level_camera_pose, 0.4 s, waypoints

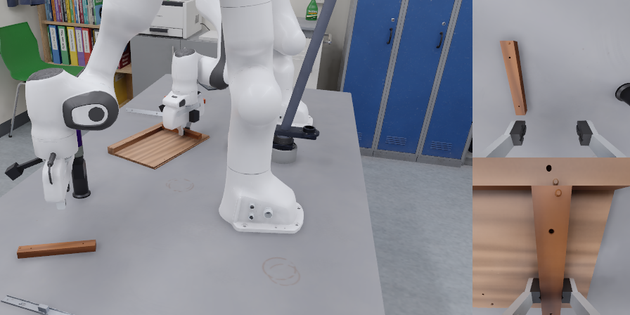R -156 603 1444, 0 100 0, 50 0 86, 22. L -370 527 850, 0 100 0, -22 0 98, 60. Camera 632, 2 44 90, 100 -5 0
R461651611500600500550500586022 L408632462500600500478500598060

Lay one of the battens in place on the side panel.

R461653611500600500550501586000
